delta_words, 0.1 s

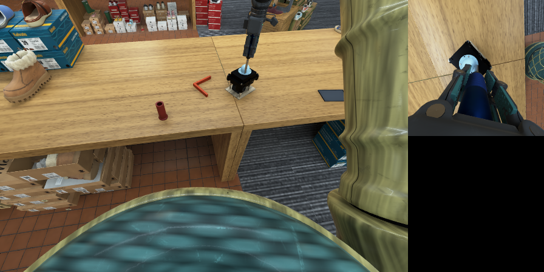R 217 409 798, 0 100 2, -36 2 -93, 31. Base. Camera 656, 0 81 59, 100 0 0

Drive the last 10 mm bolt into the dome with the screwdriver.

R near 1 close 31 B500500500
